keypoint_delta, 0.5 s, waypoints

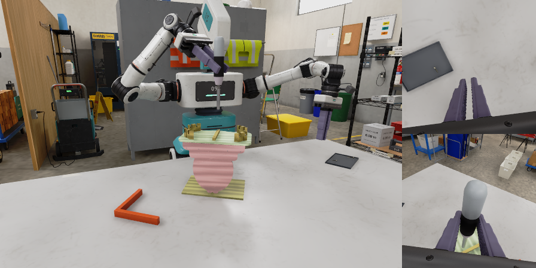R 62 17 826, 61 57 -56, -68 1 -73, 32. L 490 292 991, -12 99 -11, -83 -16 -53, 11. Base. Camera 409, 0 27 96, 100 0 0

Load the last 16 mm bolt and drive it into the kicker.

R500499501478500475522500522 L550573521533507520522498533 B500500500
